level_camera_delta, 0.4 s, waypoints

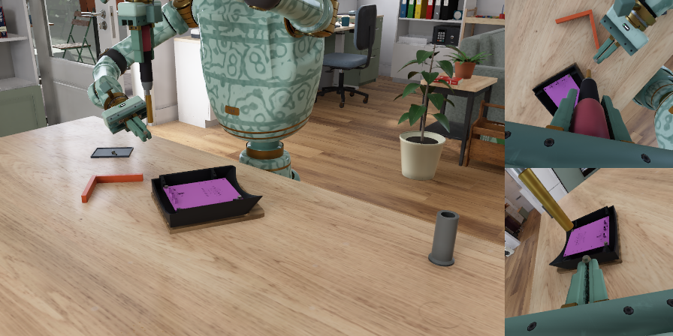R -276 394 1231, 63 38 -68, -78 30 -55, 4. L -253 188 1195, 0 100 1, 37 0 93, 34. Base. Camera 1284, 0 37 93, 100 0 0

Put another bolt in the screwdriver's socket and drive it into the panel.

R513489476467488513496 L500499500500500500490
